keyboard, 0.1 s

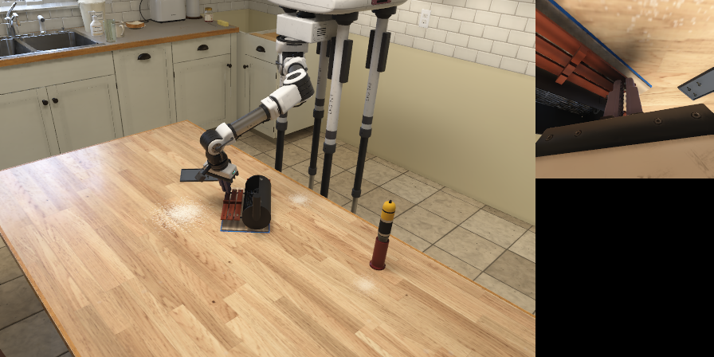R -117 833 1371, 17 94 29, -86 0 51, 6. Base. Camera 891, 2 50 87, 100 -4 0

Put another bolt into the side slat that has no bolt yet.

> z5
